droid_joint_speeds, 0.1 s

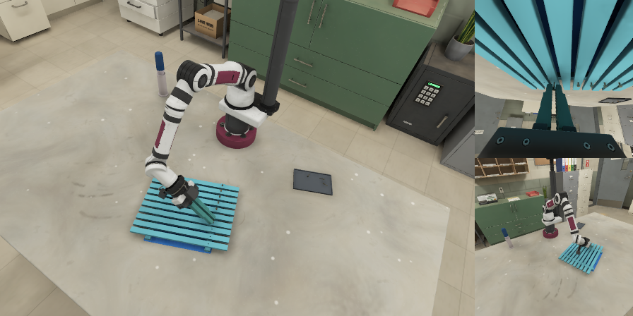R joints 2 57 91 37 71 -163, 411 165 41, -13 73 -67, -99 -17 0, 6. Camera 809 436 902, -59 -30 -75, -54 84 9

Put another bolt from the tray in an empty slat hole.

[0.01, 0.03, -0.01, 0.00, -0.01, -0.02, 1.00]
